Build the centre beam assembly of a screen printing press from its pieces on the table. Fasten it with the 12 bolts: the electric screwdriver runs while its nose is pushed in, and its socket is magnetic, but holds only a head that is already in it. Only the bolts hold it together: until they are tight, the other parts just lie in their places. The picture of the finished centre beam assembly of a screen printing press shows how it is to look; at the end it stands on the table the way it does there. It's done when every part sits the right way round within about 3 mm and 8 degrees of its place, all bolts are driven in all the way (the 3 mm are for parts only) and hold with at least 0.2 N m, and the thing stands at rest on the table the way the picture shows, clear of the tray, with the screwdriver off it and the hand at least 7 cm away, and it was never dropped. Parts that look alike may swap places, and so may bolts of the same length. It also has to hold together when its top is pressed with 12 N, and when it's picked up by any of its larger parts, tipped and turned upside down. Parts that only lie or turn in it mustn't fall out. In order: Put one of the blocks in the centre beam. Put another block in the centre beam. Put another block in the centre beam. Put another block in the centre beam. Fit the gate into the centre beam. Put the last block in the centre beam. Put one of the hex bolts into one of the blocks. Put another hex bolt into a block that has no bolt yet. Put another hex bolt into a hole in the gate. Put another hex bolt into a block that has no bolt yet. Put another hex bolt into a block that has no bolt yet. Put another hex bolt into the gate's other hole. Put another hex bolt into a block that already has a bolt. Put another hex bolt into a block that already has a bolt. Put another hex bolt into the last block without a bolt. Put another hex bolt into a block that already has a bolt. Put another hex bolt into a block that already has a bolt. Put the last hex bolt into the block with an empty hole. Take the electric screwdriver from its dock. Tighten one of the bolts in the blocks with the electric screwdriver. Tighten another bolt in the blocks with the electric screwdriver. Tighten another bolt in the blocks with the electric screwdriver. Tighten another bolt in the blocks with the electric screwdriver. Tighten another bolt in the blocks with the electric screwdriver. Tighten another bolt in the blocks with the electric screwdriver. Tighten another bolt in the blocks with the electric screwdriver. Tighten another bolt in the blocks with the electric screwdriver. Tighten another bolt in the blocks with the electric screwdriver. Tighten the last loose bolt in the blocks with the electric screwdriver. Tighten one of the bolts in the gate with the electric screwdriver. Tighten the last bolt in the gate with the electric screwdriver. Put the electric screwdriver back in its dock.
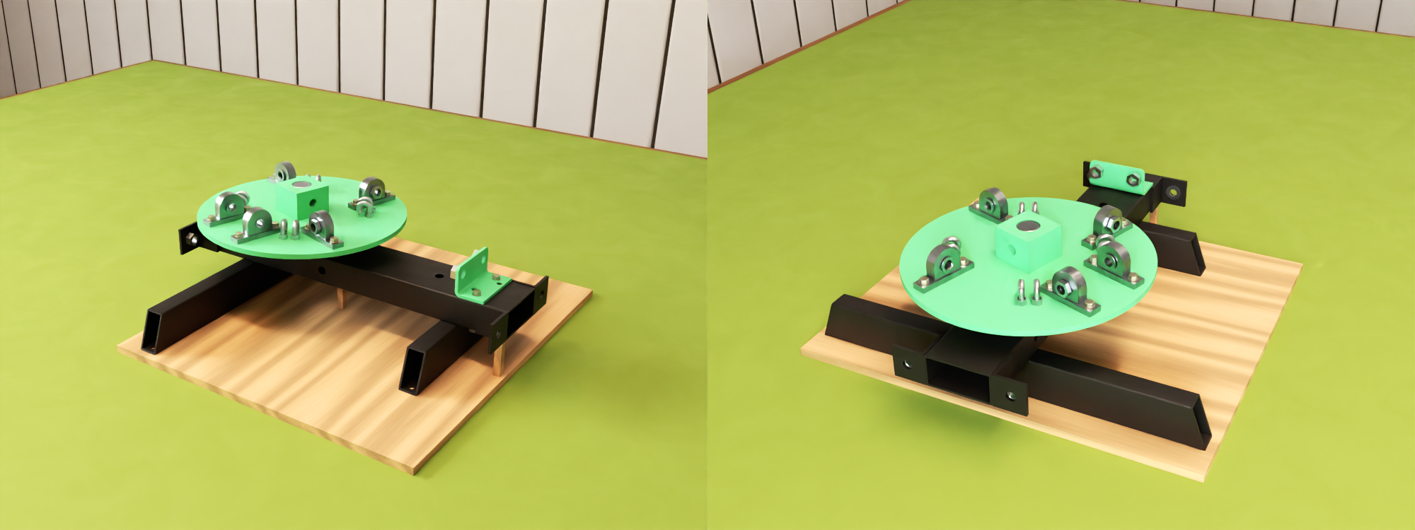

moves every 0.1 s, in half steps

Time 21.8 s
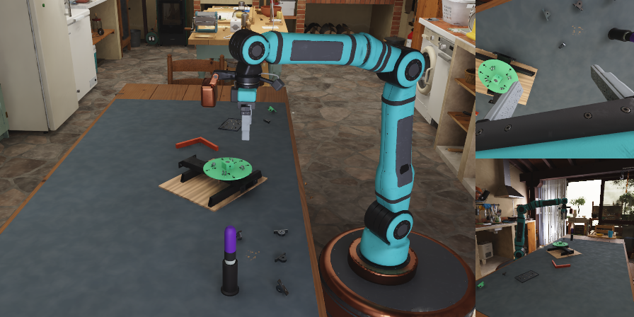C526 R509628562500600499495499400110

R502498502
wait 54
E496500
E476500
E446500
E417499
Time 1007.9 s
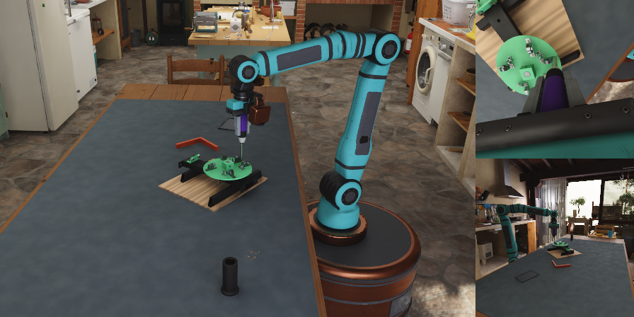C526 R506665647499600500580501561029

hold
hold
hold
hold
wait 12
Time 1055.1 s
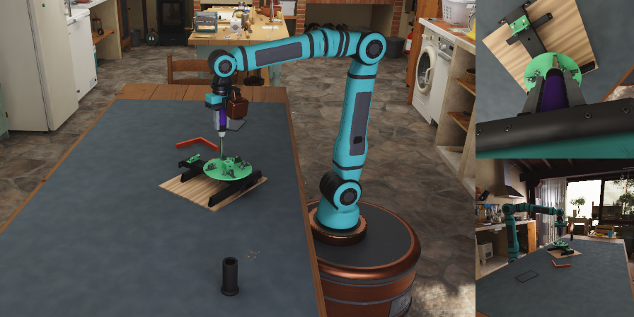C526 R487662650499600500580500561029

R504510501
hold
R502504501
hold
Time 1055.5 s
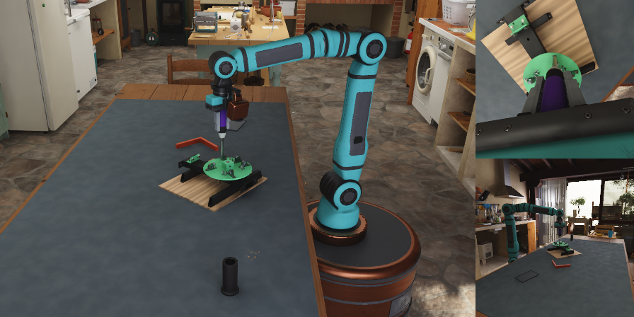C526 R488663650499600500580501561029

R502506501
hold
hold
R502506501
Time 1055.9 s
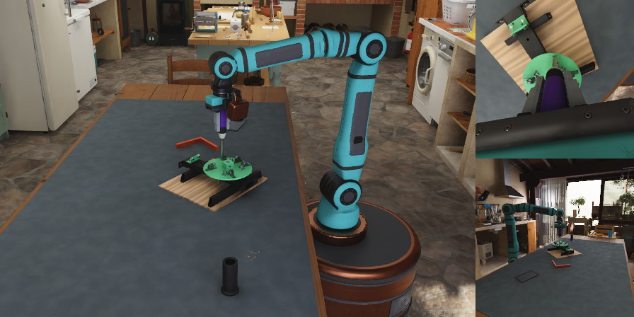C526 R488663650499600500580500561029

hold
R502506501
R502506501
hold
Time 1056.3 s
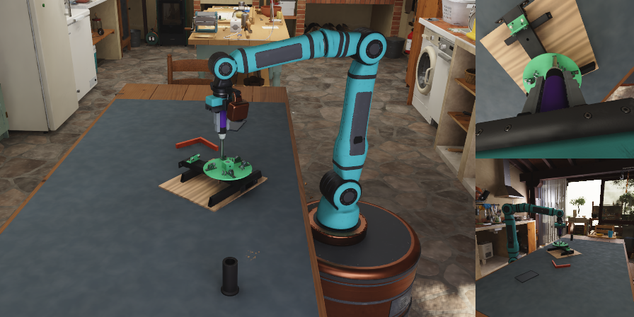C526 R488663650500600500580500561029

R502506501
hold
hold
R502506501
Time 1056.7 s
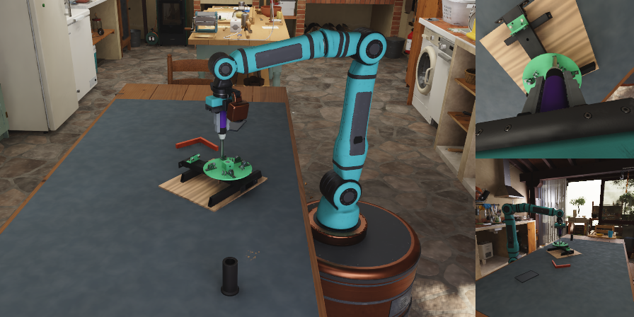C526 R488664650500600500580500561029

hold
hold
R502506501
hold
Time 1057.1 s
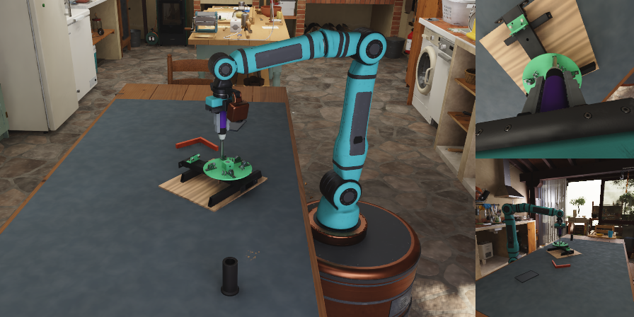C526 R488664650500600500580500561029

R502506501
hold
R502506501
hold
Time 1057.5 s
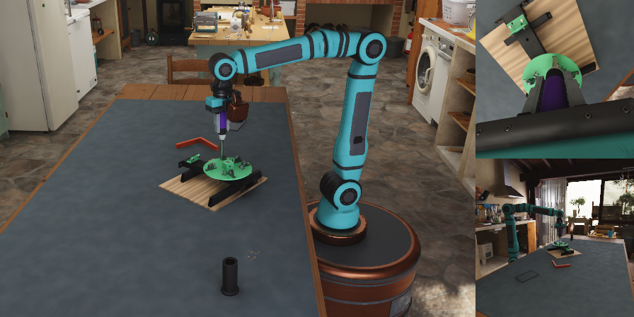C526 R488664650500600500580500561029

R502506501
hold
R502506501
hold
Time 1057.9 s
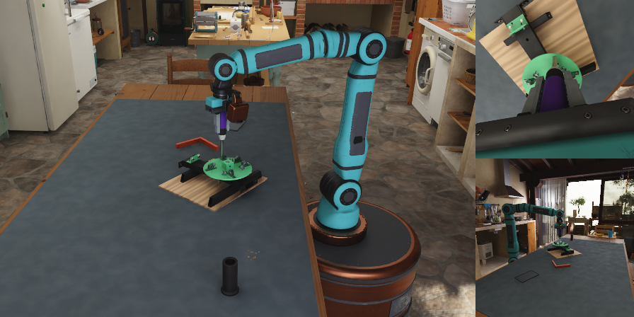C526 R488665650500600500580500561029

R502506501
hold
R502506501
hold
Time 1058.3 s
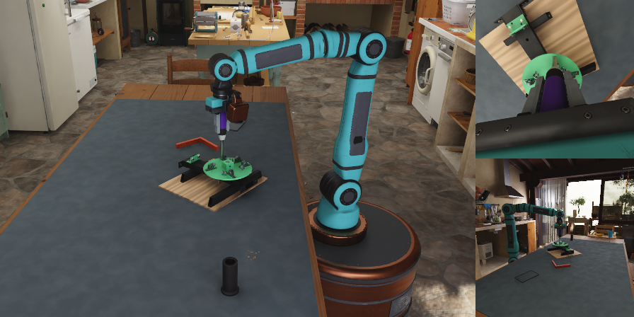C526 R488665650500600500580500561029

R502506501
hold
R502506501
hold
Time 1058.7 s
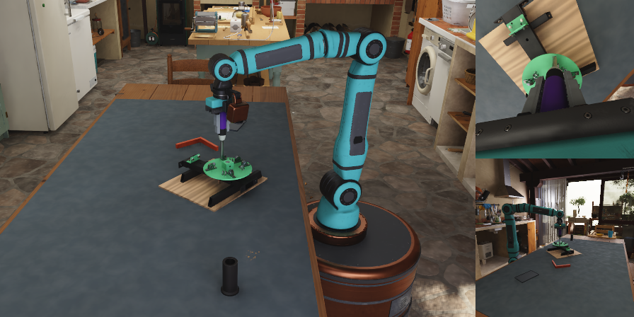C526 R488665651500600500580500561029

R502506501
hold
R502506501
hold
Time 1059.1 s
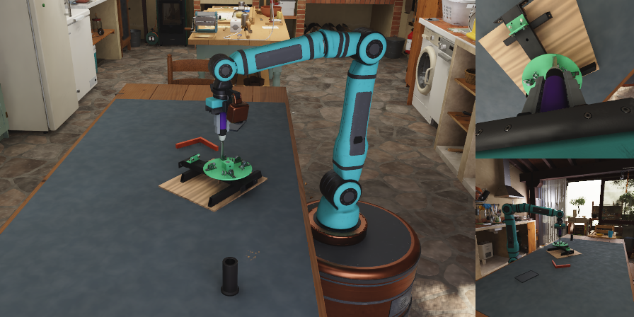C526 R488665651500600500580500561029

R502506501
hold
R502506501
hold
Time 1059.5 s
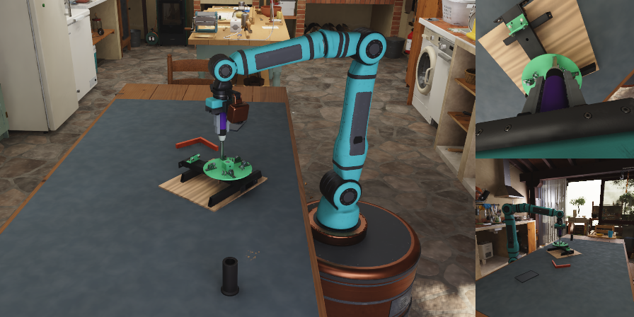C526 R488665650500600500579500561029

hold
hold
hold
hold
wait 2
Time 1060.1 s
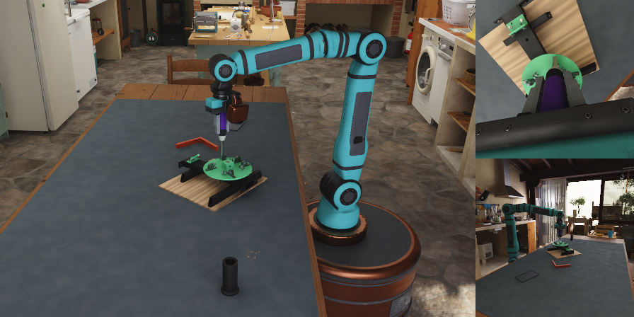C526 R488665650500600500580500561029

hold
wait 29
R502502501
R502492501
R502480501
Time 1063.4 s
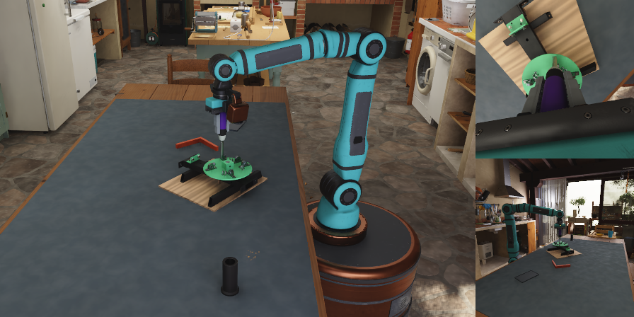C526 R487665650500600500580500561029

R502470501
R494464505
R473466512
R448480523
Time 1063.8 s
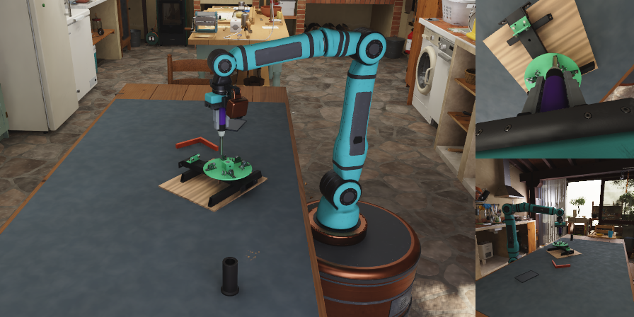C526 R486660651499600500580501561029

R419494537
R405504546
R401508548
R412512544
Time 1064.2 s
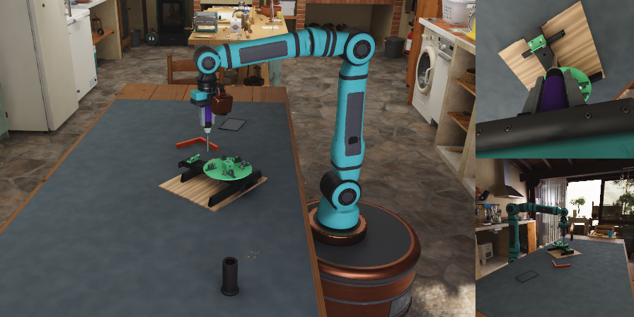C526 R472661657500600500580500561029

R432518534
R453518522
R475514514
hold
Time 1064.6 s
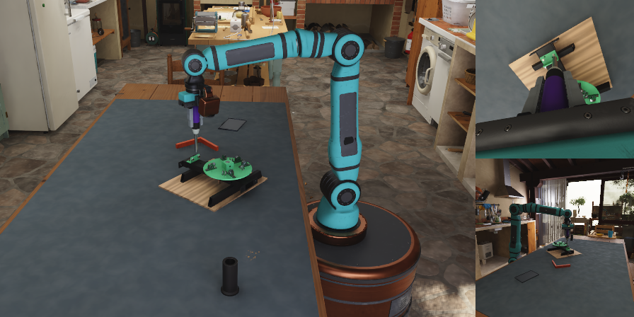C526 R462664662500600500580500561029

hold
hold
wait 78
R502500501
R500506500
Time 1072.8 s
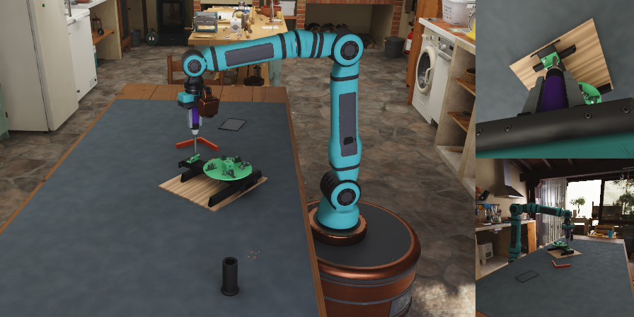C526 R462665662499600500580500561029

R501512498
R503514500
R503512500
R503508500
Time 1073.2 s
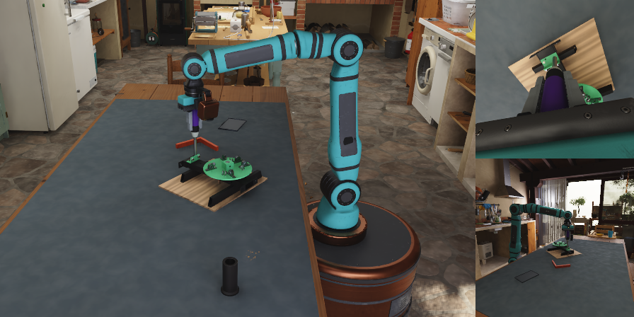C526 R462667662499600500580500561029

hold
R503500500
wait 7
R502498501
R503504502
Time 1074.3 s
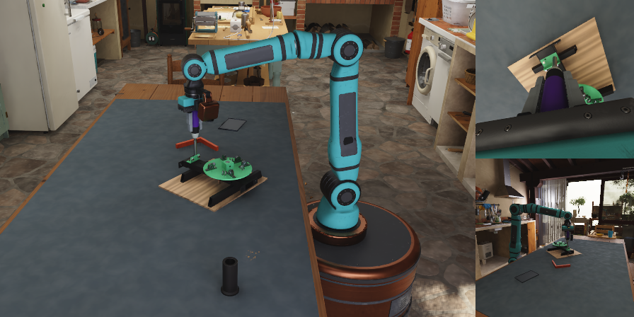C526 R462668662499600500580500561029

R503506502
R502506501
R502502501
R502504501
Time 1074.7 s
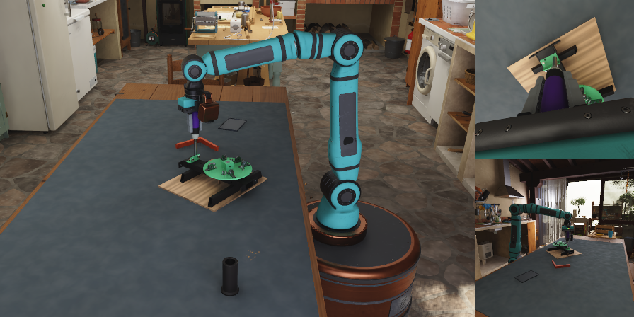C526 R462669662499600500580501561029

hold
R500506503
hold
R500506503
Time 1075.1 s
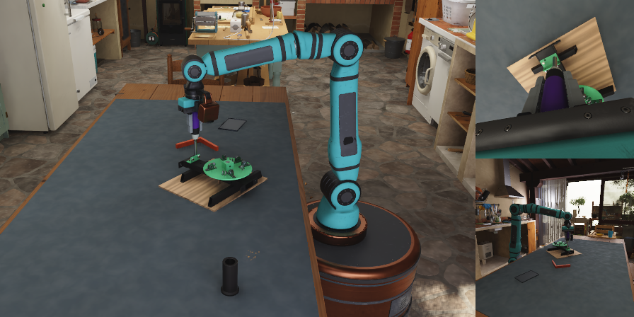C526 R462669662499600500580501561029

R502506501
R502506501
hold
R503506502
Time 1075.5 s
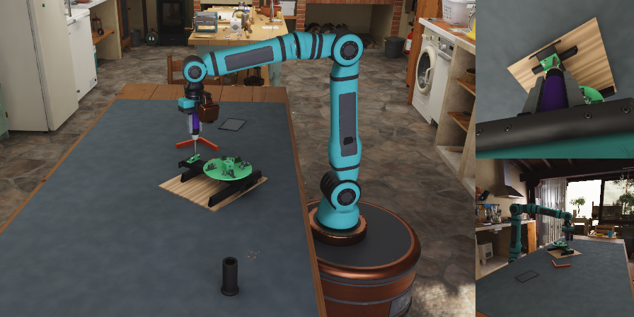C526 R462670662499600500580501561029

R502506501
hold
R502506501
hold
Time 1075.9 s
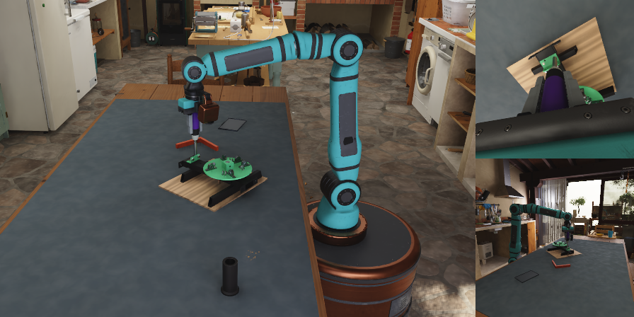C526 R462670662500600500580500561029

R502506501
R502506501
hold
R502508501
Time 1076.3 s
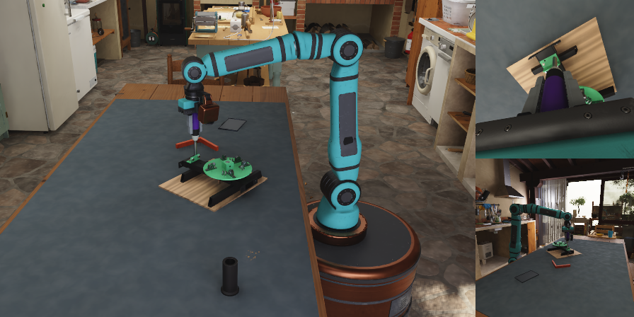C526 R462670662499600500580501561029

hold
hold
hold
R502506501
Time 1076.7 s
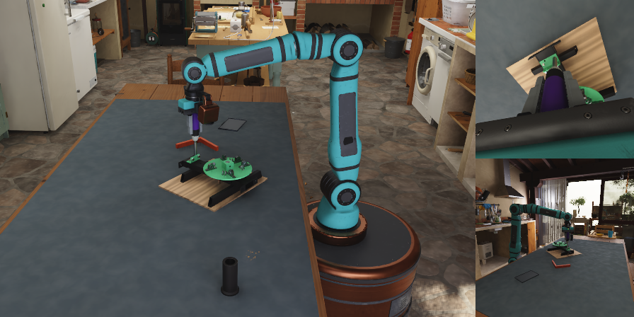C526 R462671662499600500580501561029

hold
R502508501
hold
hold
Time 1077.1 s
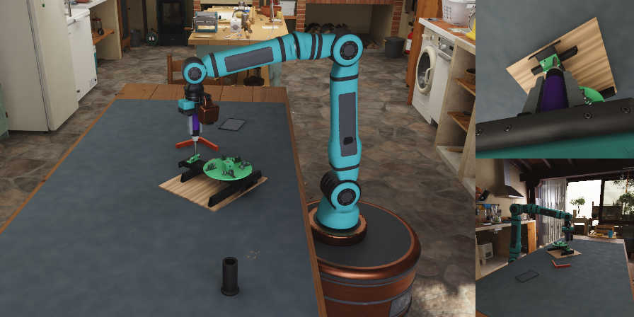C526 R462671662499600500580501561029

hold
hold
R502508501
hold
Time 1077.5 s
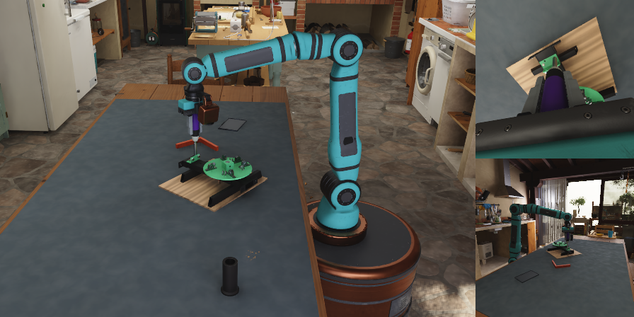C526 R462671662499600500580501561029

hold
hold
hold
R502508501
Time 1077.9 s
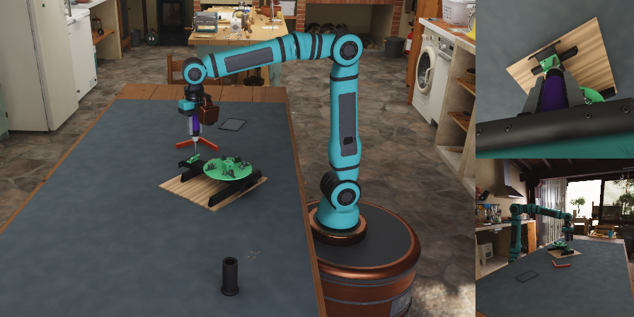C526 R462671662499600500580501561029

hold
hold
hold
hold
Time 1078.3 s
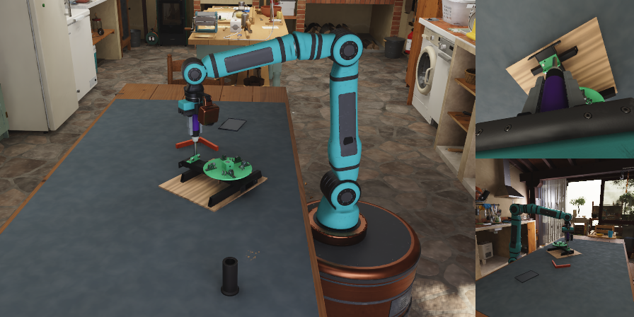C526 R462672662499600500580501561029

hold
R502508501
hold
hold
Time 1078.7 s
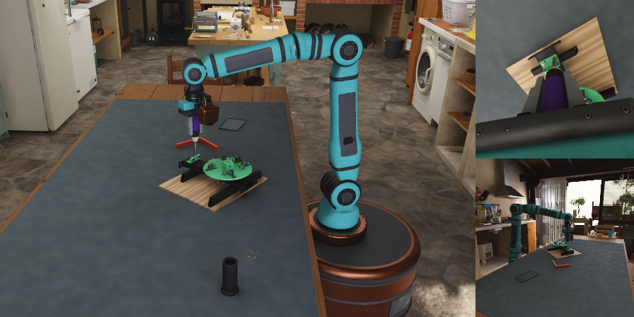C526 R462672662499600500580501561029

hold
hold
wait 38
R502506501
R502496501
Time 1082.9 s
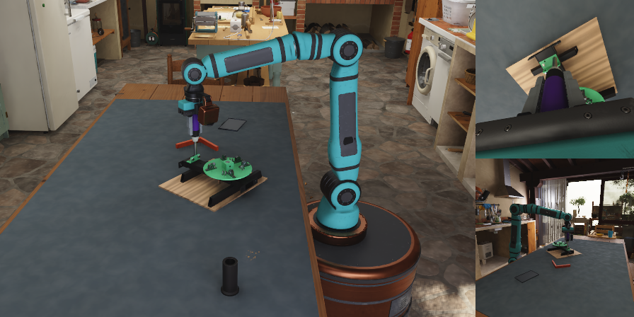C526 R462672662499600500580501561029

R500486503
R502474501
R500468500
R491464486
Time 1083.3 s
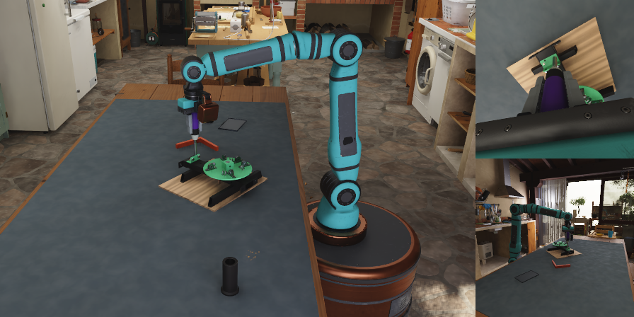C526 R462669662500600500580500561029

R482470471
R475488464
R477502468
R486506479
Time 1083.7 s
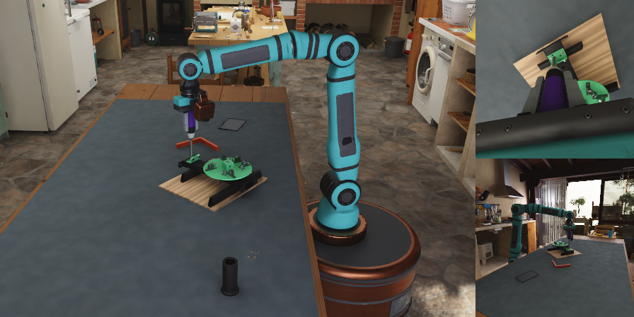C526 R458666657500600500580500561029

R494506491
R498504496
hold
hold
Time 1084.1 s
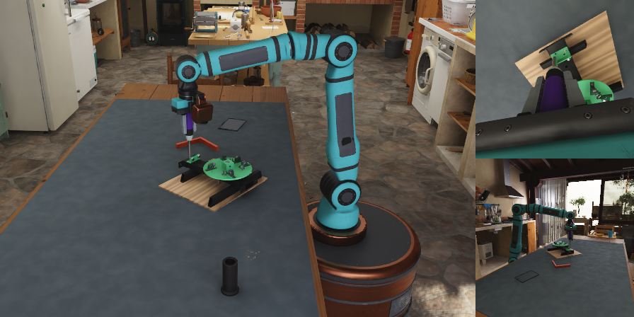C526 R457668655499600500580500561029

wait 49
R502498501
R502502501
R502506501
R502506501
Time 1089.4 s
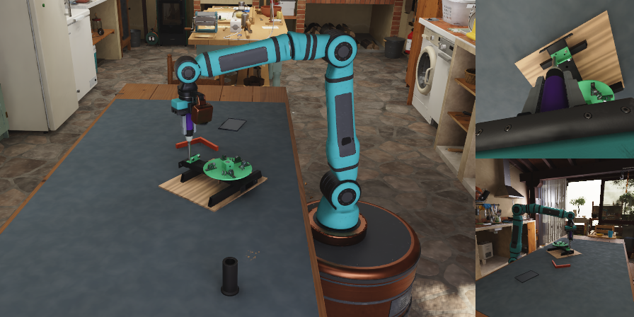C526 R457669655499600500580500561029

R503504500
R503502500
R503502502
R502504501
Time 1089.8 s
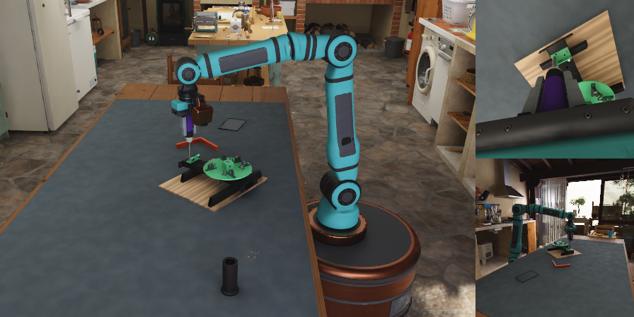C526 R457669655499600500580500561029

hold
R502506501
hold
hold
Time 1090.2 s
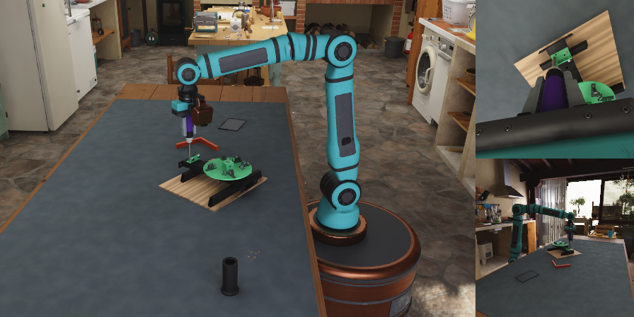C526 R457670655499600500580500561029

R503504500
R503506500
hold
R502506501
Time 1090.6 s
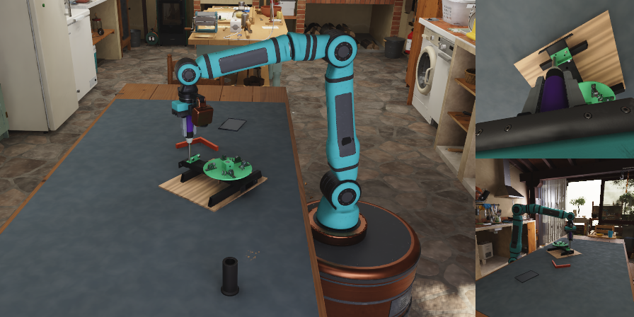C526 R457670655499600500580500561029

hold
hold
R502506501
hold
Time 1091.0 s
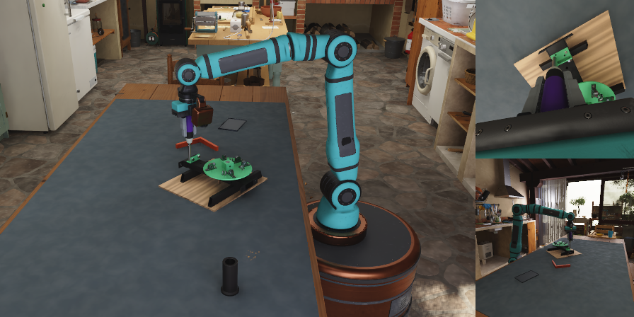C526 R457671655500600500580500561029

hold
R502506501
hold
hold
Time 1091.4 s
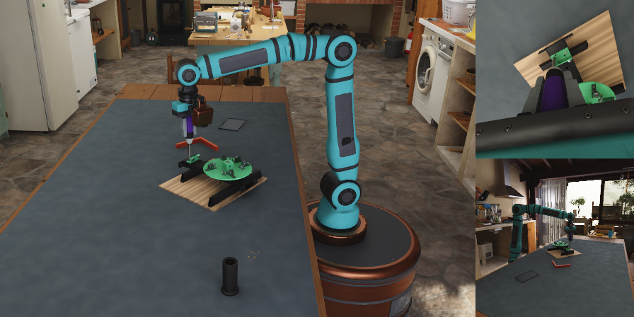C526 R457671655499600500580501561029

hold
R502506501
hold
hold
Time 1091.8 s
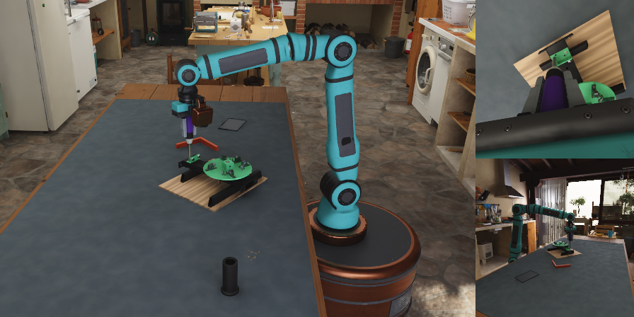C526 R457671655499600500580500561029

R502506501
hold
hold
hold
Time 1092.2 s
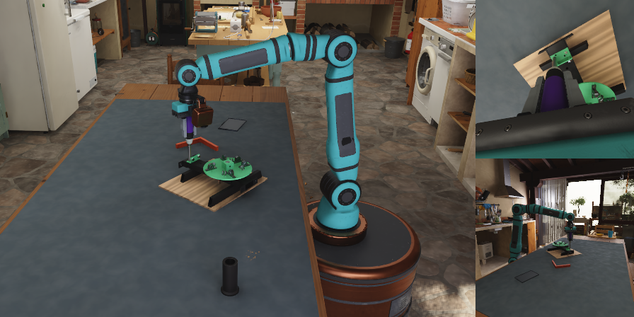C526 R457671655499600500580501561029

R502506501
R502506501
hold
hold
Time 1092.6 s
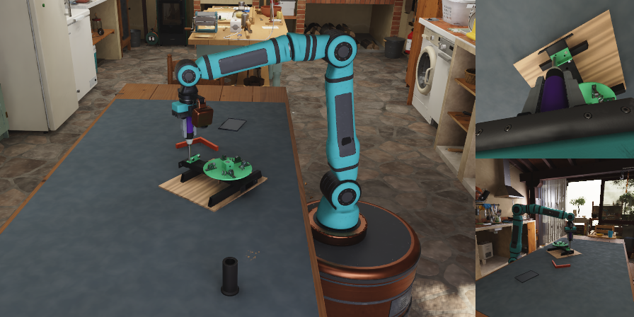C526 R457671655499600500580501561029

R502506501
hold
R502506501
hold
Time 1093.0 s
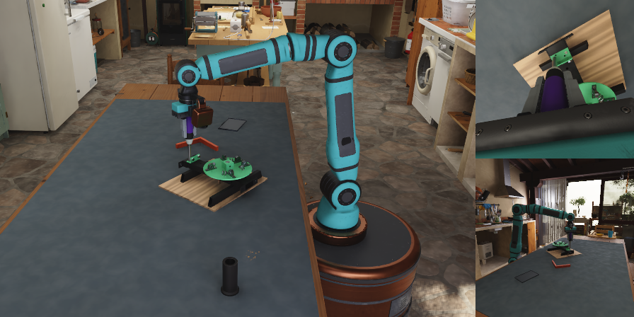C526 R457672655499600500579500561029

R502506501
hold
hold
hold
R502508501
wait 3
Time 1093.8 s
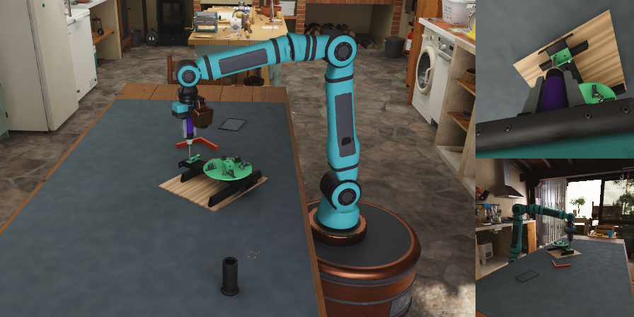C526 R457672655499600500580500561029

hold
hold
hold
hold
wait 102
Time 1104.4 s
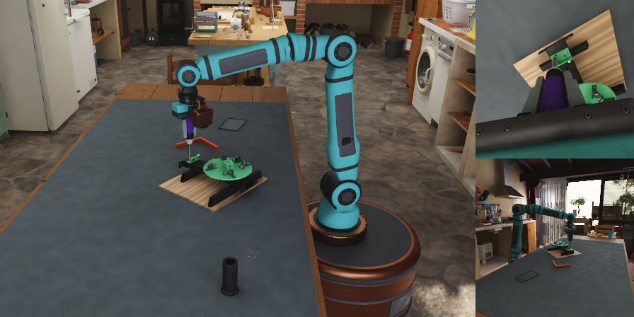C526 R457672655499600500580500561029

hold
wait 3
R502506501
R502498501
R502488501
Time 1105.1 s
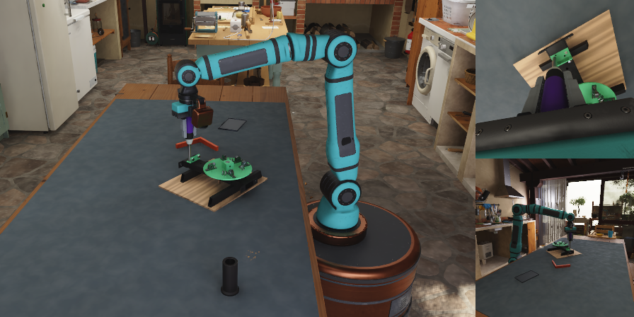C526 R457671655500600500580500561029

R502476501
R503468500
R502452497
R503438490
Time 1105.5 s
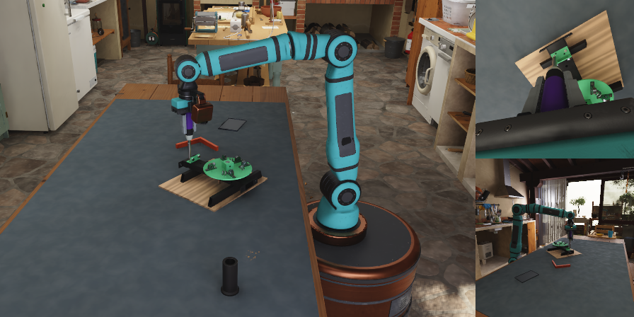C526 R457666655499600500580500561029

R509440464
R519452434
R527466405
R531474386
